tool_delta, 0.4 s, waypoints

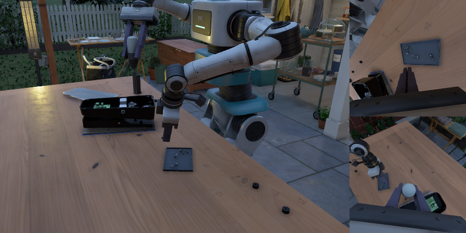R -150 193 1021, -19 87 -46, -92 0 38, 37. L -28 449 901, -12 91 40, -3 40 -92, 3. Base. Camera 1282, 0 38 92, 100 0 0

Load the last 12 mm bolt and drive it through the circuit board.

R500500499500500500490 L454462497530478545497 B500500500
